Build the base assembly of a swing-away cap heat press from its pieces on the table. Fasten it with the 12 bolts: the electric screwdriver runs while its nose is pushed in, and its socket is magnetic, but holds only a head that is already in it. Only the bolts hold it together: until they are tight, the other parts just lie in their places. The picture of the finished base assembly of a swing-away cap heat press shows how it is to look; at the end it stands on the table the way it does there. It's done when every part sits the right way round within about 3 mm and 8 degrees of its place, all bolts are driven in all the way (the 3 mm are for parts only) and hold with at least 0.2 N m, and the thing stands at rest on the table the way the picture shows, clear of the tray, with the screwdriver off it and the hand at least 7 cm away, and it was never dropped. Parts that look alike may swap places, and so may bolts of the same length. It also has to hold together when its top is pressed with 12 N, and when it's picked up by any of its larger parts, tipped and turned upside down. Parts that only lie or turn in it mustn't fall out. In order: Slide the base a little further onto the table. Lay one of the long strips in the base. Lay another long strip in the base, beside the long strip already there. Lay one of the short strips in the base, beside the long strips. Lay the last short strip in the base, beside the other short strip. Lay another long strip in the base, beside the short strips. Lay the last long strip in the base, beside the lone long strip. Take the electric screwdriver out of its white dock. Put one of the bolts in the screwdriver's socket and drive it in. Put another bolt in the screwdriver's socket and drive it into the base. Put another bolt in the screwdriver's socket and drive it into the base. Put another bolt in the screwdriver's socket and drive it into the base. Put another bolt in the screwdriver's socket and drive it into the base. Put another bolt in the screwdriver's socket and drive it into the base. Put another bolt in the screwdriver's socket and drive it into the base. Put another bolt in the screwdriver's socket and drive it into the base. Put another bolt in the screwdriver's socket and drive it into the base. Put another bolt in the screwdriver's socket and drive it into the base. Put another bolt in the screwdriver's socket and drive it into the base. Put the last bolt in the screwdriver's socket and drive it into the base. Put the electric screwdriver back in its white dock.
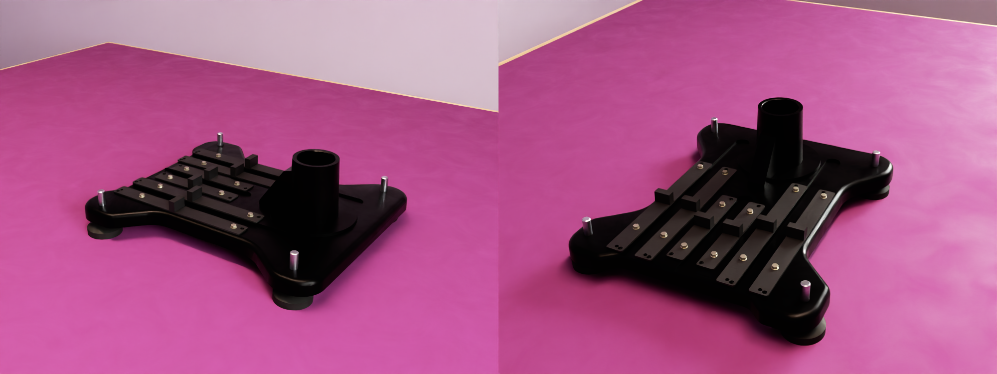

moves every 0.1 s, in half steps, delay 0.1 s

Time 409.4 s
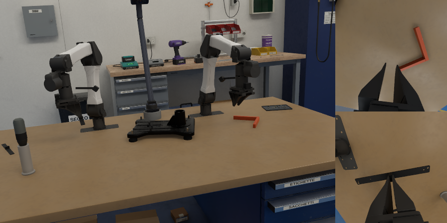C514 R398590594498600507535508407006 L576595620500600499587500549024

R643490505499452499500
R643490517499452499500
R641490529499452499500
R637490542501454499500
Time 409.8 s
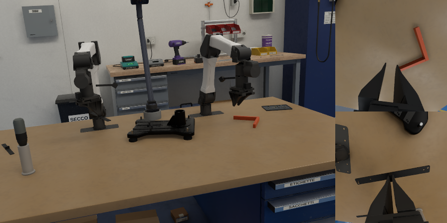C514 R422588596497600505564506424006 L576595620500600499587500549024

R630488555501454499500
R621488566501454499500
R613488580501454499500
R604490591501454499500
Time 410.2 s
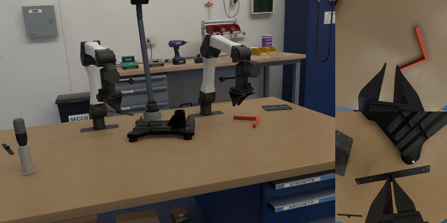C514 R441587606497600503583504445006 L576595620500600499587500549024

R597494601500454497500
R595500603499454496500
R600506598496454490500
R611526573494462489500
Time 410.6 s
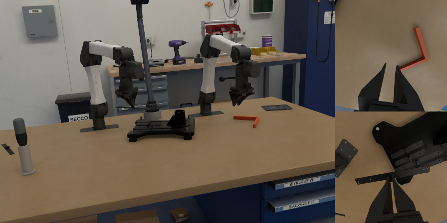C514 R455587622497600501595503470006 L576595620500600499587500549024

R623552536493472484500
R623574508494482486500
R615582494493488487500
R592576494496492490500
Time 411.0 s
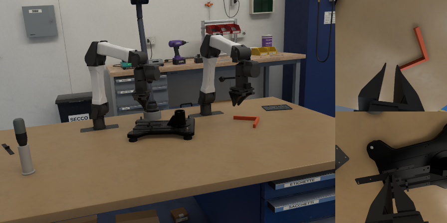C514 R468595626499600500598501481006 L576595620500600499587500549024

R566566496497496494500
R538550499500498497500
R516534502501500501500
R504520504
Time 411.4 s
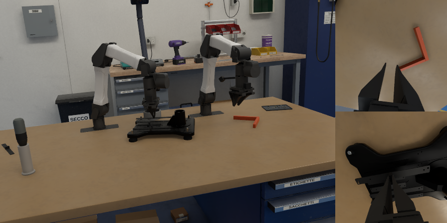C514 R475604626500600500599500484006 L576595620500600499587500549024

hold
R500506503
hold
hold
